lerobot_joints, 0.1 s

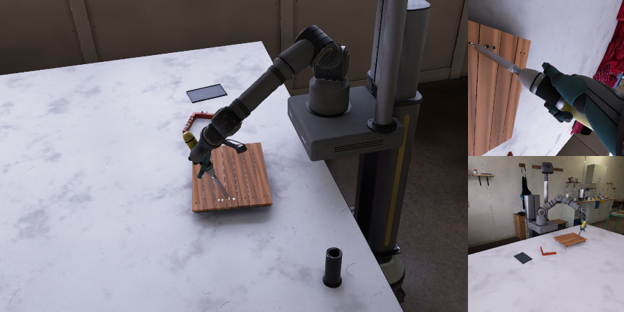R joints -62 49 -37 79 -16 54 6, 510 196 910, -9 -75 -65, 87 26 -42, 0, tips 57 80 65, 17 26 65, 4 23 53. Torso joints 530. Base. Camera 575 1418 1802, -10 -80 -59, -98 18 -6
{"j1.pos": -62.5, "j2.pos": 48.9, "j3.pos": -36.6, "j4.pos": 78.6, "j5.pos": -15.6, "j6.pos": 54.0, "j7.pos": 6.3, "grip.pos": 0, "thumb_x.pos": 57.0, "thumb_y.pos": 79.7, "thumb_z.pos": 65.3, "index_x.pos": 17.3, "index_y.pos": 26.0, "index_z.pos": 65.1, "middle_x.pos": 3.9, "middle_y.pos": 23.4, "middle_z.pos": 52.9, "t1.pos": 530.4, "forward.pos": 0.0, "left.pos": 0.0, "turn_left.pos": 0.0}

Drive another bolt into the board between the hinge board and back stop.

{"j1.pos": -74.2, "j2.pos": 49.6, "j3.pos": -43.4, "j4.pos": 84.3, "j5.pos": -22.6, "j6.pos": 53.3, "j7.pos": 17.9, "grip.pos": 0, "thumb_x.pos": 54.5, "thumb_y.pos": 80.3, "thumb_z.pos": 66.6, "index_x.pos": 17.5, "index_y.pos": 25.4, "index_z.pos": 58.1, "middle_x.pos": 4.4, "middle_y.pos": 26.6, "middle_z.pos": 48.9, "t1.pos": 530.3, "forward.pos": 0.0, "left.pos": 0.0, "turn_left.pos": 0.0}
